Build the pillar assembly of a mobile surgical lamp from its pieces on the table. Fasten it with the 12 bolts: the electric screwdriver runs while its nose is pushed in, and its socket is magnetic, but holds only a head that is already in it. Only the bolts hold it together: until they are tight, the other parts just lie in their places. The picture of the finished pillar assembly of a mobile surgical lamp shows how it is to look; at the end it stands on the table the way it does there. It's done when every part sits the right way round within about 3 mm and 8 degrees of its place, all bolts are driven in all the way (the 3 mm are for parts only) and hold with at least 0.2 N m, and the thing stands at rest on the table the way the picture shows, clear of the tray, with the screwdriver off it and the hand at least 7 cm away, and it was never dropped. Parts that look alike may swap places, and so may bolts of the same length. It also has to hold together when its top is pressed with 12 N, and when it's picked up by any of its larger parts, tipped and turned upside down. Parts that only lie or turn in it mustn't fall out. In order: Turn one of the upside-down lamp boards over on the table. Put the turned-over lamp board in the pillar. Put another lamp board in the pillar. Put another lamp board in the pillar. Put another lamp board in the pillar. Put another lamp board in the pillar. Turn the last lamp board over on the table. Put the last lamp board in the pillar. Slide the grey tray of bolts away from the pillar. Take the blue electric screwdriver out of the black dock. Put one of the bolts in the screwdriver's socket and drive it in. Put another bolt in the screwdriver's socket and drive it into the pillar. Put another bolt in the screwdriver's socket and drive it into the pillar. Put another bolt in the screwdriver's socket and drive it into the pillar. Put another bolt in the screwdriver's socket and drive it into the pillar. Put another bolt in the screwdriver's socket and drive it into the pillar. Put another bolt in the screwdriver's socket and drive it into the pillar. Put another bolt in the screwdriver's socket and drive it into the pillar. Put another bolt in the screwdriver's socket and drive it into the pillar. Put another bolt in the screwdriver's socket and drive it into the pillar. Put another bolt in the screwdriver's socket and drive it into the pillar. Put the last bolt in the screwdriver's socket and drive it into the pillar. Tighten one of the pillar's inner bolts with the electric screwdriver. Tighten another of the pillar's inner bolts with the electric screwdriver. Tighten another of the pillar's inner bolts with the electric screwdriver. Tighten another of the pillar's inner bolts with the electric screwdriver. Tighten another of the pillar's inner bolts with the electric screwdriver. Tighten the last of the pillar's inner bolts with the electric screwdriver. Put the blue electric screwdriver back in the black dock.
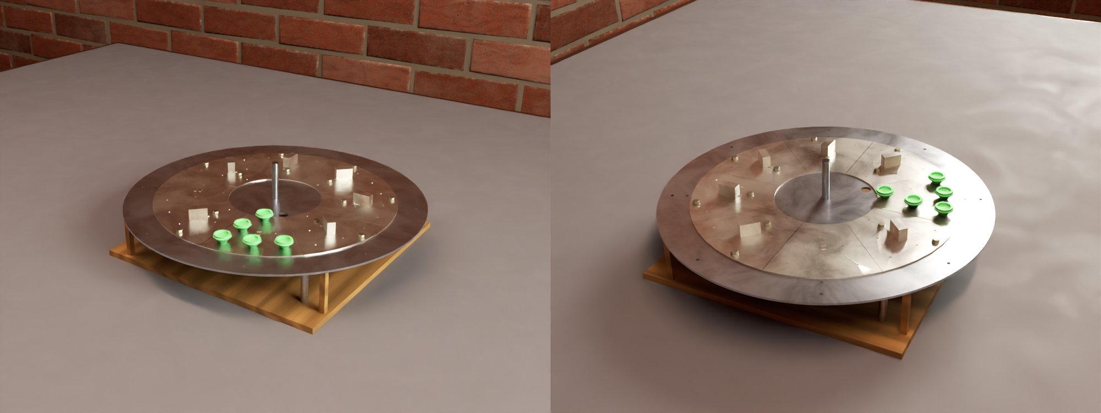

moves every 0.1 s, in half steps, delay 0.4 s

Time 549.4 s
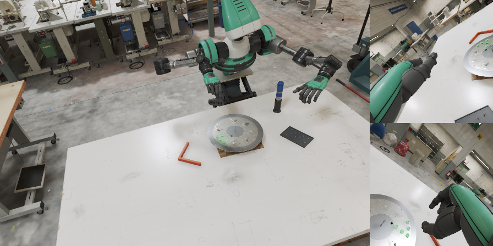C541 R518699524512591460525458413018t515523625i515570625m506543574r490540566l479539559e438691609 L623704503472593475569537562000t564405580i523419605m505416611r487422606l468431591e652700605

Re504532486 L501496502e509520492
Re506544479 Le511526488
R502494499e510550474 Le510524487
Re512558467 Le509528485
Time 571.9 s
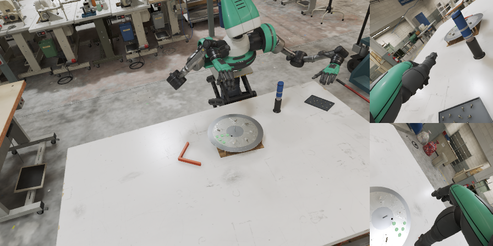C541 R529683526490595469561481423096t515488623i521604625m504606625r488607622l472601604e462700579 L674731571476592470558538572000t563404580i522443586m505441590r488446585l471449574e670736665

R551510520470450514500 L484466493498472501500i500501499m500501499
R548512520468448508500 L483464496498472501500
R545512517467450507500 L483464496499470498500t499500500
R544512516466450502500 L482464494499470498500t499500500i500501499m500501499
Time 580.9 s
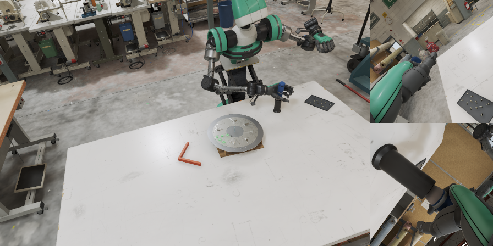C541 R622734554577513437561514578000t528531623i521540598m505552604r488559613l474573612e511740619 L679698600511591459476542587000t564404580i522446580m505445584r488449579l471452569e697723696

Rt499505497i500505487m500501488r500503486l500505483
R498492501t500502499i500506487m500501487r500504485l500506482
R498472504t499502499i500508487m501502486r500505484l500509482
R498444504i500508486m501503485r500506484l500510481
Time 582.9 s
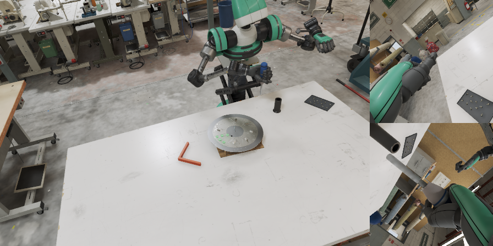C541 R590699548557511419580514558000t535562603i520536571m505537573r491532569l479530567e487725620 L679698600511591459476542587000t564404580i522446580m505445584r488449579l471452569e697723696

R483498496
Rt499504498i500509485r500509479
Rt499505498
Rl500510478
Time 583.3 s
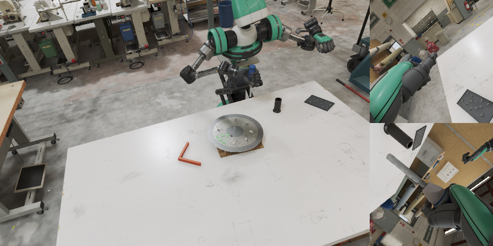C541 R573699545545509411588515546000t535562603i520535571m505536572r491531568l479530566e475722628 L679698600511591459476542587000t564404580i522446580m505445584r488449579l471452569e697723696

Rt498506497
Rt498507496l501510478
Rm500506479
Rt498508495r499509479
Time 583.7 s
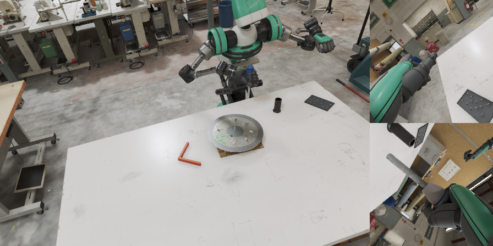C541 R571699544543509410589515544000t535563603i520535571m505535572r491530568l480529566e474721629 L679699600511591459476542587000t564404580i522446580m505445584r488449579l471452569e697723696

Ri500509486
Rt497509494
hold
B504500500
Rt498509494 B512500500
R500500497 B520499500
Rt498510494l500510478 B526498500
B531498500
Rt497510494 B534499500
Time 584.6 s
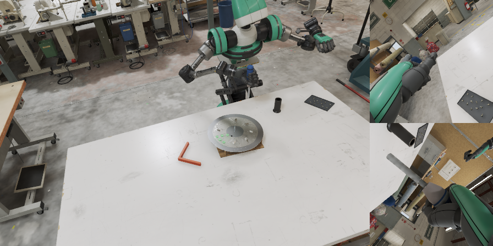C541 R571698544543509410589515544000t535564603i520535571m505535572r491530568l480529566e474721628 L679698599511590459476543587000t564404580i522446580m505445584r488449579l471452569e697723696

B534499500
Rt497510493r499509480 B533498500
Rl499510478 B530498500
B525499500
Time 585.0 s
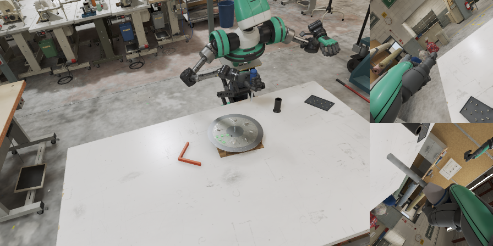C541 R574699531543509410589515544000t535564603i519535571m505535572r491530568l479529566e477721618 L682698587511591459476542587000t564404580i522446580m505445584r488449579l471452569e699723685

Rt497511493 B518499500
B511500500
Rl499510479
Ri501509486
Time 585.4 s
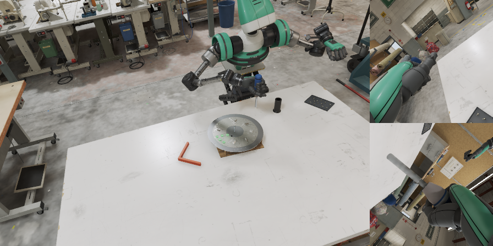C541 R577699517543509410589515544000t535564602i519535571m505535572r491530568l479529566e481721602 L685699572511591459476542587000t564404580i522446580m505445584r488449579l471452569e703723669

Rt498511492
hold
hold
hold
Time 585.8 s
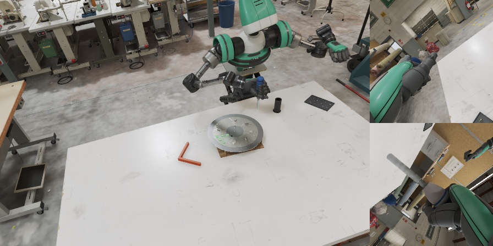C541 R578699514543509410589515544000t535564602i519535571m505535572r491530568l479529566e481721599 L686699570511591459476542587000t564404580i522446580m505445584r488449579l471452569e704723667

Rt497511492r500509480
hold
Rt497512492
hold
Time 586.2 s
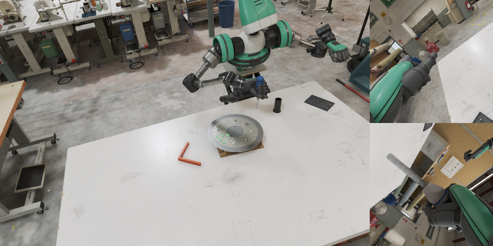C541 R578699514543509410589515544000t535565602i520535571m505535572r491530568l479529566e481721599 L686699570511591459476542587000t564404580i522446580m505445584r488449579l471452569e704723667

hold
Lt501501501i500500503
Lt510515510i499500518m500501499
Rr499509480 Lt510545529i498487538m500504497r500503497l501502499
Lt486574540i495461539m501509493r501506494l503503498
Rl500510479 Lt445588532i494454522r502509490l505506495
Lt445563514i496465503m501507494l506506494
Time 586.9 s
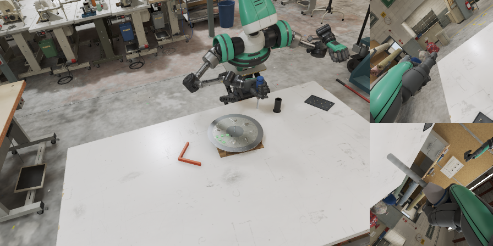C541 R578699515543509410589515544000t535565602i520535571m505535572r491530568l479529566e481721599 L686699570511591459476542587000t565405581i522446582m505445584r488449579l471452569e704723667

Rt498512492
Lt490512497m500502498r500502497l503502497
Lt495504499l502502497
Lt497502499r500501498
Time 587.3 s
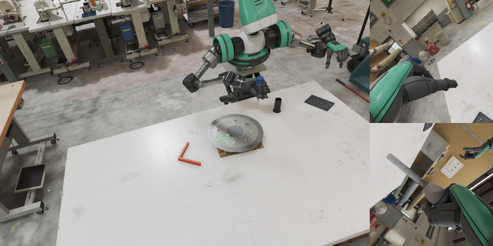C541 R578699515543509410589515544000t535565602i520535571m505535572r491530568l479529566e481721599 L686699570511591459476542587032t553479624i517409626m506453578r489455573l474455566e704723667

Rt498512491l499510479
hold
Lt499496502i499506502
L500518500503510500500t499490502i499513502
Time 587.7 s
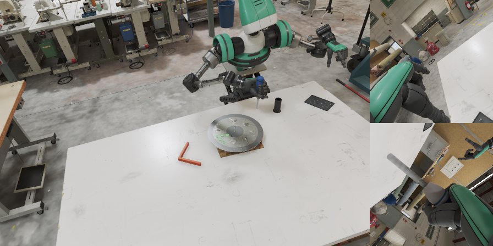C541 R578699515543509410589515544000t535565602i520535571m505535572r491530568l479529566e481721599 L686699570511591459476542587071t517512623i516394624m506457575r490460567l478461560e704723667

L499542498507522499500t500486501i500516497
L498566494513534500500t500489499i500512495
L496582493517546499500t500492495i500509488
L497596490520552499500t500491490i501511486
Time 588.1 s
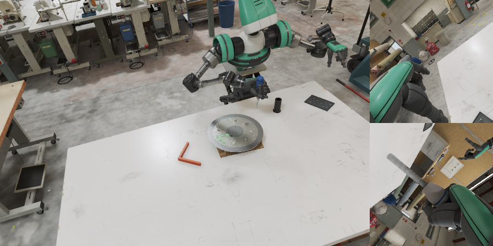C541 R578699515543509410589515544000t536565601i520535571m505535572r491530568l479529566e481721599 L686699570511591459477542588067t515510624i515398625m506457575r490460566l479461560e704723667

L497602487519554498500t501489484i501511489
L497604487520556496500t501490487i501510495
Rt498511492 L494604489519556495500t501489492i501509499
L492602491519556492500t501490497i502511499e490514469
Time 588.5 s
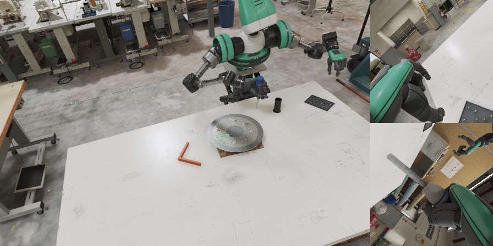C541 R578699515543509410589515544000t536565601i520535571m505535572r491530568l479529566e481721599 L685714569501595468503532595042t515494622i515418616m506457575r490460566l479461560e702728672

L492602491518556490500t501489499i501511500
L494596489515554490500t501492500i501505500
Rt497510493 L495588491515548490500i500504500
L495570494511538491500t500494500i500502500
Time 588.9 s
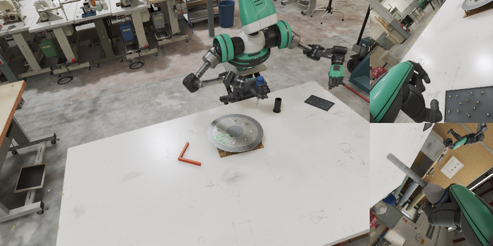C541 R578699515543509410589515544000t536566601i520535571m506535572r491530568l479529566e481721599 L683740567494599486547515587018t517478607i517433608m506457575r490460566l479461560e700731669

L496548495508528494500t499504499i500503499m500500499
L499526498505516496500t500501499i501505498m500500498r500500498l500500498
Lt500498498i501506497m500500497r500500497l501500497
Rt498510494 Lm500500497r500500497
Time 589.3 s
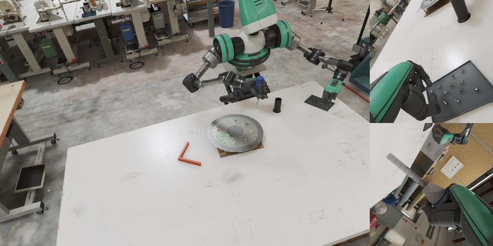C541 R578699515543509410589515544000t536565601i520535571m506535572r491530568l479529566e481721599 L682758565497600497573504568007t518470607i518439608m506457574r490460566l479461560e697733662

Lt500496499m500500497r500500497l501499497
Lt500502502i499495503m500500502r500500502l500500502
L500500500t500499501m500499503r500499503l500500503
Lt500499501i499496502m500499503
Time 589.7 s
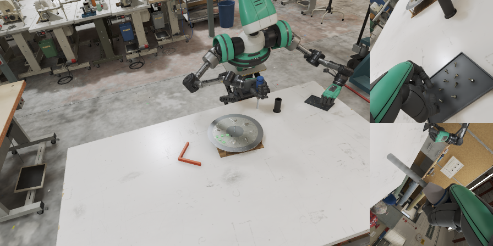C541 R578699515543509410589515544000t536565601i520535571m506535572r491530568l479529566e481721599 L682763565499600500580500560003t517468605i519445606m506457572r490460564l479461557e696734657

Lm500500502r500500502
hold
Lm500500501
hold
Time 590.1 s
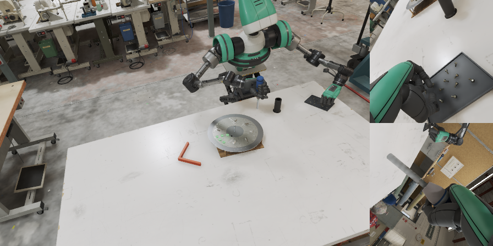C541 R578699515543509410589515544000t536565602i520535571m506535572r491530568l479529566e481721599 L682763565499600500580500560003t517467606i518441608m506456573r490460565l479461559e696734657

Rt498510493
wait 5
Rm499506479
Rt497509494
hold
hold
Rm500506479
hold
hold
hold
Rl499509479
Rt498509495
hold
hold
hold
hold
Rl499510479
hold
hold
Rr500509481
hold
hold
Rl500510479
Rt498510493
Rr499509481
hold
hold
Rm500506479
Rl499510479
hold
hold
hold
hold
Rt498509494
hold
hold
L496502508
L490504516499502498500
L490508519
L491510515500502500500
L495512509
L498512507
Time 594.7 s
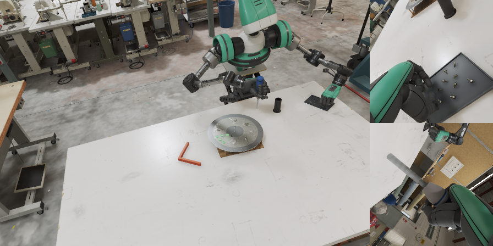C541 R578699515543509410589515544000t536565602i520535571m505535572r491530568l479529566e481721599 L682763566500600500580500560002t517466606i518440608m506457574r490460566l479461559e696734658

Ri500509486
hold
L500500500
hold
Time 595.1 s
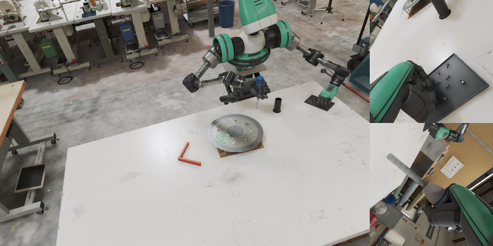C541 R578699515543509410589515544000t536565602i520535571m505535572r491530568l479529566e481721599 L680766569500600500580500559002t517466606i518440608m506457574r490460566l479461559e696735662

hold
Li500501500
Lt500496500i501505500
hold
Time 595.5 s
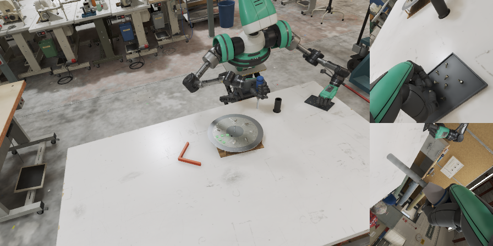C541 R578699515543509410589515544000t536565602i519535571m505535572r491530568l479529566e481721599 L680766569500600500580500559002t517466606i518441608m506457574r490460566l479461559e696735662

Lt500496500i500505500
Li500505500
L501502502t500502500i500501500
L501504502t501498498i501503498m500500498r500500498l500500499
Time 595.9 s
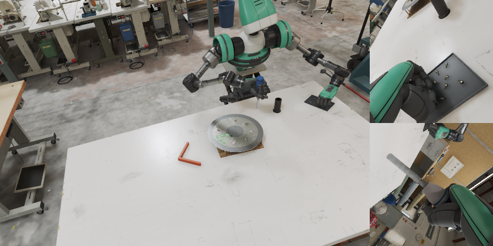C541 R578699515543509410589515544000t536565602i519535571m505535572r491530568l479529566e481721599 L680766569500600500580500559000t517464606i519443608m506457574r490460566l479461559e696735662

Ri501509486 L500506500t501495497i501506497m500500497r500500497l500500497
L500506500t501494497m500500497r500500497l501500497
L501506502m500500497r500500497
L501508502m500500497r500500497l501499498
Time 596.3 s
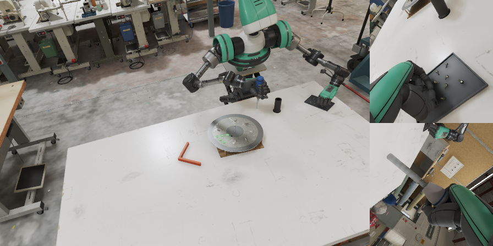C541 R578699515543509410589515544000t536565602i519535571m505535572r491530568l479529566e481721599 L680766569500600500580500559000t518462606i519448607m506456574r490460566l479461559e696735662

Lm500500497r500500497l500500498
L501506502m500500497r500500497l500500498
Rt497509495 Lm500500497r500500497l500500498
Lm500500497l500499498
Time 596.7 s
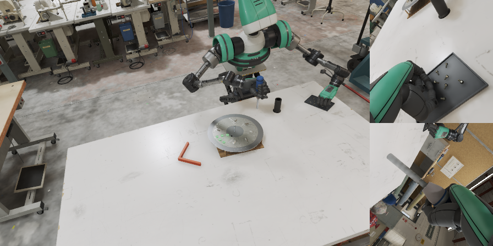C541 R578699515543509410589515544000t536565602i520535571m505535572r491530568l479529566e481721599 L680766568500600499580501559000t518462606i519449607m506456570r490460562l479460556e696735662

Lm500500497r500499498l500499498
Lt500494497
Lm500499498l500499499
Lr499499499
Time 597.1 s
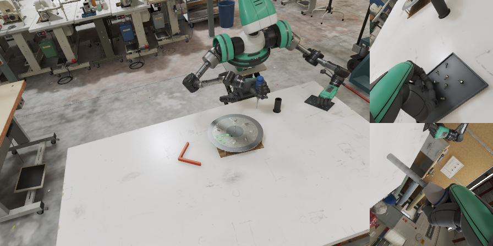C541 R578699515543509410589515544000t536565603i520535571m505535572r491530568l479529566e481722599 L680766568500600500580501559000t518462606i519449607m507456566r490460559l479460553e696735662

hold
R503500500t498510493 L501504502r500499499
R507514499503500500500 L498498501r500498499
R516530497507500499500 L497488500499502498500
R526554497512498498500 L488484495495508497500
R537568495516496494500 L478482489492514496500
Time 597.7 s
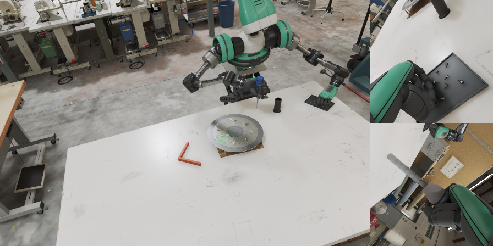C541 R578699515543509410589515544000t536564603i520535571m505535572r491530568l479529566e481722599 L680766569500600500580500559000t518462606i519449607m507455563r490459557l478459551e696735662

R555568488526494491500 L467490486489518496500i501505497
R574558480535494489500 L462496482485522494500
R585548474541492487500 L457500479482526494500
R588540471544492487500 L454500479482528494500
